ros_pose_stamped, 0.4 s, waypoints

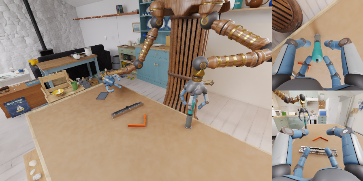R 652 -266 207, 9 100 0, 70 -6 -71, 90, tips 0 -55 179, 55 0 179, 0 55 179, -55 0 179. L 505 378 198, 1 -1 -100, -19 98 -2, 69, tips 0 45 179, 45 0 179, 0 -44 179, -45 0 178. Base. Camera 1251 656 737, -59 -64 -49, -71 70 -7
right_pose: {position: {x: 0.6520, y: -0.2659, z: 0.2067}, orientation: {x: -0.664, y: -0.241, z: -0.300, w: 0.641}}
right_gripper: {position: 0.0899}
right_thumb: {thumb_x: 0.0000, thumb_y: -0.0548, thumb_z: 0.1788}
right_index: {index_x: 0.0546, index_y: 0.0001, index_z: 0.1790}
right_middle: {middle_x: 0.0001, middle_y: 0.0547, middle_z: 0.1791}
right_ring: {ring_x: -0.0548, ring_y: -0.0001, ring_z: 0.1787}
left_pose: {position: {x: 0.5053, y: 0.3784, z: 0.1980}, orientation: {x: -0.093, y: 0.996, z: -0.008, w: 0.006}}
left_gripper: {position: 0.0694}
left_thumb: {thumb_x: 0.0000, thumb_y: 0.0447, thumb_z: 0.1786}
left_index: {index_x: 0.0445, index_y: -0.0002, index_z: 0.1787}
left_middle: {middle_x: -0.0003, middle_y: -0.0443, middle_z: 0.1786}
left_ring: {ring_x: -0.0447, ring_y: 0.0002, ring_z: 0.1783}
base: {forward: 0.0000, left: 0.0000, turn_left: 0.000}

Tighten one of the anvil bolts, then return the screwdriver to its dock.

right_pose: {position: {x: 0.6519, y: -0.2660, z: 0.2068}, orientation: {x: -0.663, y: -0.241, z: -0.300, w: 0.642}}
right_thumb: {thumb_x: 0.0000, thumb_y: -0.0549, thumb_z: 0.1788}
right_index: {index_x: 0.0547, index_y: 0.0001, index_z: 0.1790}
right_middle: {middle_x: 0.0001, middle_y: 0.0540, middle_z: 0.1790}
right_ring: {ring_x: -0.0551, ring_y: -0.0001, ring_z: 0.1786}
left_pose: {position: {x: 0.5059, y: 0.3789, z: 0.2227}, orientation: {x: -0.093, y: 0.996, z: -0.008, w: 0.006}}
left_gripper: {position: 0.0723}
left_thumb: {thumb_x: 0.0000, thumb_y: 0.0464, thumb_z: 0.1786}
left_index: {index_x: 0.0466, index_y: -0.0003, index_z: 0.1787}
left_middle: {middle_x: -0.0003, middle_y: -0.0466, middle_z: 0.1786}
left_ring: {ring_x: -0.0464, ring_y: 0.0002, ring_z: 0.1783}
